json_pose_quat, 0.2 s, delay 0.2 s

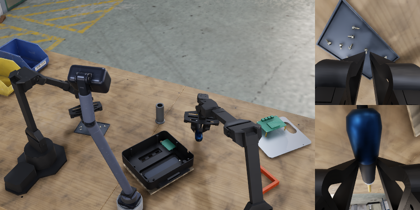R 446 -111 75, 22 20 -95, -38 92 11, 29. L 317 394 28, -1 0 -100, -75 67 1, 8. Camera -810 -521 1282, 70 34 -63, 42 -91 -2
{"right": {"position": [0.446, -0.111, 0.075], "rotation": [0.127, -0.185, 0.971, 0.081], "gripper": 0.029}, "left": {"position": [0.317, 0.394, 0.028], "rotation": [0.002, 0.408, -0.913, -0.003], "gripper": 0.008}}

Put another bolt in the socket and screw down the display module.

{"right": {"position": [0.439, -0.091, 0.136], "rotation": [0.051, 0.048, 0.978, 0.198], "gripper": 0.024}}
